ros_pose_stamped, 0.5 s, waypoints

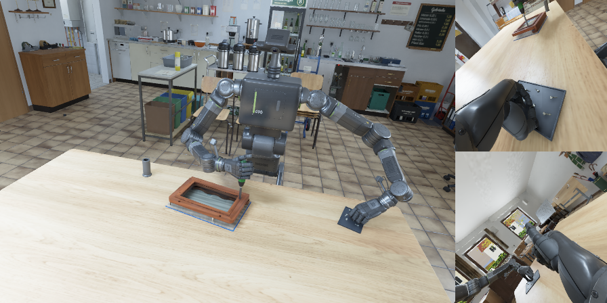R 382 7 225, -38 92 10, 92 36 18, 0, tips 65 95 80, 22 45 75, 6 40 72, -11 38 71, -28 40 72. L 326 474 -2, -17 -14 -98, -45 89 -5, 2, tips 18 -35 105, 18 -60 108, 7 -44 74, -10 -40 66, -21 -39 60. Base. Camera 1392 79 779, -87 -17 -45, -23 97 7
right_pose: {position: {x: 0.3821, y: 0.0071, z: 0.2254}, orientation: {x: -0.322, y: -0.589, z: -0.466, w: 0.577}}
right_gripper: {position: 0.0000}
right_thumb: {thumb_x: 0.0654, thumb_y: 0.0952, thumb_z: 0.0795}
right_index: {index_x: 0.0220, index_y: 0.0446, index_z: 0.0748}
right_middle: {middle_x: 0.0056, middle_y: 0.0400, middle_z: 0.0715}
right_ring: {ring_x: -0.0112, ring_y: 0.0382, ring_z: 0.0705}
right_little: {little_x: -0.0278, little_y: 0.0404, little_z: 0.0723}
left_pose: {position: {x: 0.3264, y: 0.4744, z: -0.0018}, orientation: {x: 0.228, y: -0.967, z: 0.048, w: 0.098}}
left_gripper: {position: 0.0019}
left_thumb: {thumb_x: 0.0181, thumb_y: -0.0347, thumb_z: 0.1053}
left_index: {index_x: 0.0184, index_y: -0.0597, index_z: 0.1077}
left_middle: {middle_x: 0.0066, middle_y: -0.0436, middle_z: 0.0742}
left_ring: {ring_x: -0.0101, ring_y: -0.0403, ring_z: 0.0662}
left_little: {little_x: -0.0212, little_y: -0.0388, little_z: 0.0596}
base: {forward: 0.0000, left: 0.0000, turn_left: 0.000}

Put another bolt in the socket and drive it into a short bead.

right_pose: {position: {x: 0.3816, y: 0.0081, z: 0.2221}, orientation: {x: -0.324, y: -0.577, z: -0.467, w: 0.587}}
right_thumb: {thumb_x: 0.0641, thumb_y: 0.0960, thumb_z: 0.0796}
right_index: {index_x: 0.0226, index_y: 0.0452, index_z: 0.0716}
right_middle: {middle_x: 0.0054, middle_y: 0.0416, middle_z: 0.0674}
right_ring: {ring_x: -0.0121, ring_y: 0.0398, ring_z: 0.0671}
right_little: {little_x: -0.0280, little_y: 0.0411, little_z: 0.0709}
left_pose: {position: {x: 0.3253, y: 0.4739, z: -0.0055}, orientation: {x: 0.227, y: -0.968, z: 0.048, w: 0.099}}
left_gripper: {position: 0.0002}
left_thumb: {thumb_x: 0.0180, thumb_y: -0.0380, thumb_z: 0.1042}
left_index: {index_x: 0.0185, index_y: -0.0555, index_z: 0.1057}
left_middle: {middle_x: 0.0066, middle_y: -0.0436, middle_z: 0.0712}
left_ring: {ring_x: -0.0101, ring_y: -0.0402, ring_z: 0.0632}
left_little: {little_x: -0.0212, little_y: -0.0399, little_z: 0.0576}
base: {forward: 0.0000, left: -0.0002, turn_left: 0.000}
